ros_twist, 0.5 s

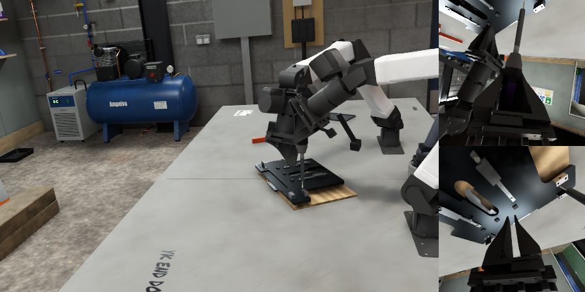R 373 52 68, 22 16 -96, -6 99 16, 11. L 343 152 182, 72 -38 -59, 47 88 0, 30. Camera 276 1222 540, 25 -91 -32, -97 -23 -10

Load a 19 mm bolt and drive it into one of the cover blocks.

right_twist: {linear: {x: 0.000, y: 0.000, z: 0.000}, angular: {x: 0.00, y: 0.00, z: 0.00}}
right_gripper: {position: 0.011}
left_twist: {linear: {x: -0.001, y: 0.000, z: -0.004}, angular: {x: 0.00, y: 0.02, z: 0.01}}
left_gripper: {position: 0.019}
